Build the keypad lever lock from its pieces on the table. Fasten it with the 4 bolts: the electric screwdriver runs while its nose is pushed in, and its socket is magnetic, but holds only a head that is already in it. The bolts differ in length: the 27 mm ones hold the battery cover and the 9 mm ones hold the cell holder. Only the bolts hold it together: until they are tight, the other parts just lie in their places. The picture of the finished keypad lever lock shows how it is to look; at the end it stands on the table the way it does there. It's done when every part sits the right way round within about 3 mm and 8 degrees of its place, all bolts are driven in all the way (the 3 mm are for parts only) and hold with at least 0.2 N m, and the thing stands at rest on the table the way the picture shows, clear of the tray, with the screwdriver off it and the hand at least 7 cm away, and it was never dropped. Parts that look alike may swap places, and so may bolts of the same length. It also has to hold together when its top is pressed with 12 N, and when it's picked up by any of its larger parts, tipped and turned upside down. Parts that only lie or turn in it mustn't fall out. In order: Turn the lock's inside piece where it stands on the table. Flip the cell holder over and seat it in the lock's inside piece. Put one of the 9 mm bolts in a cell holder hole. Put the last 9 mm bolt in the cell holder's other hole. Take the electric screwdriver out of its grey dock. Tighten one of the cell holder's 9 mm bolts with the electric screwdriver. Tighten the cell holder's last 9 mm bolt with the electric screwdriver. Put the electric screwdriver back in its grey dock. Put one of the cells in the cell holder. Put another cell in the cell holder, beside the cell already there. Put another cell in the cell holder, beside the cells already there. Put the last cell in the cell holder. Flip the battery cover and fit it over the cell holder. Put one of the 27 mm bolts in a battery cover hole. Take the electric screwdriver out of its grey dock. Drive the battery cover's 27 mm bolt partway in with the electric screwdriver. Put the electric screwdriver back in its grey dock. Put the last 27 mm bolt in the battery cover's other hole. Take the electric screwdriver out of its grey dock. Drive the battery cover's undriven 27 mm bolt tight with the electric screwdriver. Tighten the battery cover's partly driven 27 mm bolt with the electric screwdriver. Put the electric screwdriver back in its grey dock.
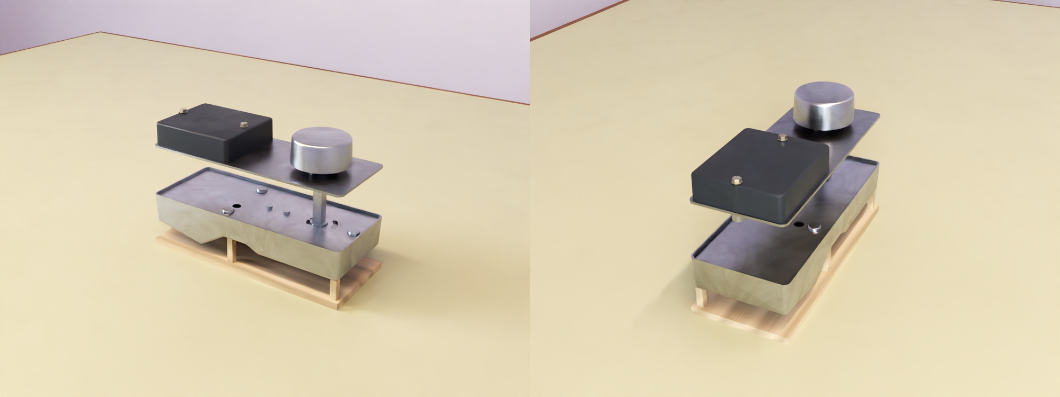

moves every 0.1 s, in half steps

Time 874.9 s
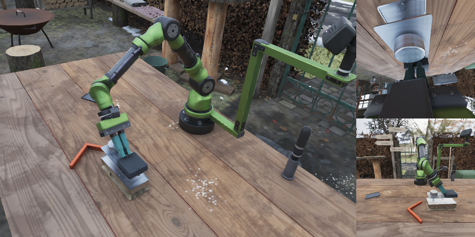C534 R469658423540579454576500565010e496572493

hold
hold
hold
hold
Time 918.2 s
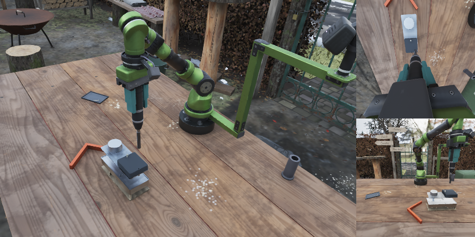C534 R479608419503600498566499575033e483583491

R439522519504524505500
R462536512503516503500e471526514
R483536507
R496528501
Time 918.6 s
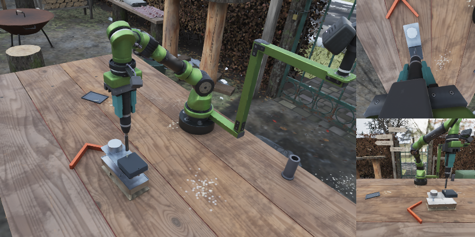C534 R470615422501600500575499566033e478587493

R500514500
hold
hold
hold
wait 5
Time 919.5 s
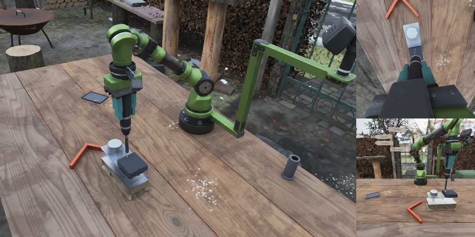C534 R470617422501600500575499566033e477589494

Re510486506
Re519472509
R500498500e525466510
Re529464509
